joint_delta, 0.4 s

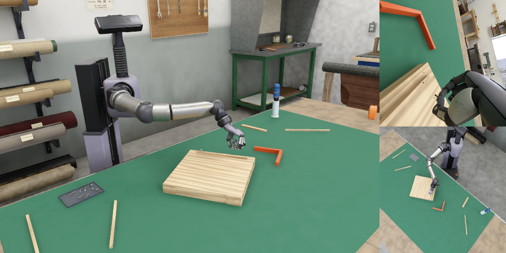R joints 87 51 94 70 -127 -68 33, 642 -356 89, -7 -30 -95, 97 -24 0, 0, tips 15 34 90, 16 45 91, 5 37 58, -8 35 51. Torso joints 657. Base. Camera 611 -1511 654, -13 92 -37, 99 12 -4

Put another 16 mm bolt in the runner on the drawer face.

R501502500502502498499500t500502499i500499500m500500500r500500500 B523503500
